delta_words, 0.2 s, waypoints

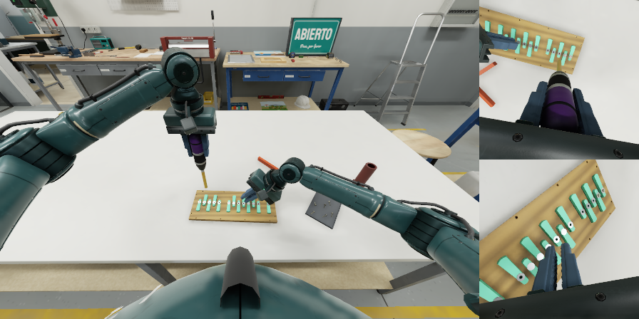R 23 499 350, -61 79 11, -71 -60 37, 8. L -114 290 355, 0 100 2, -100 0 0, 32. Base. Head 0 42. Camera 555, 0 67 74, 100 0 0

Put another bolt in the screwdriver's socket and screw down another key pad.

R right 38 near 6 tipaway 10 ccw 16 tipright 7 open 1 L up 1 close 32 B500500500
